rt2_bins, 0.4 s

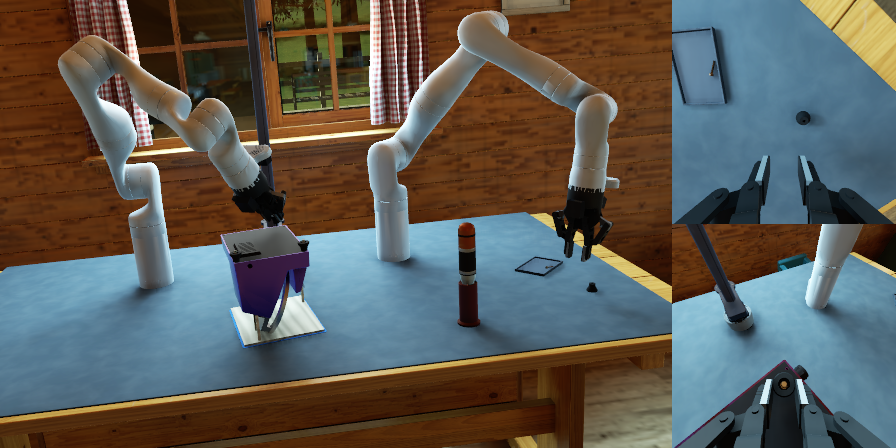R 333 4 233, -58 33 -75, 50 87 1, 23. L 445 682 105, -1 -11 -99, 77 63 -8, 30. Camera 1786 22 599, -96 8 -27, 11 99 -8

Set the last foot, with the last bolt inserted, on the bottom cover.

0 128 128 128 128 128 128 255 127 155 113 144 126 99 165
